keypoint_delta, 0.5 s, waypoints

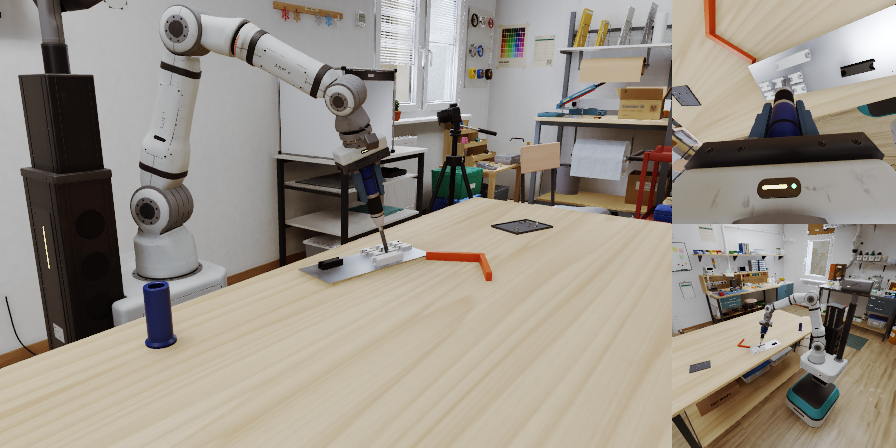R 79 224 1129, 26 94 22, -88 33 -35, 32. Base. Camera 1147, 0 25 97, 100 0 0

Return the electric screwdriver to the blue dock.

R479506485488499502546481526 B500500500
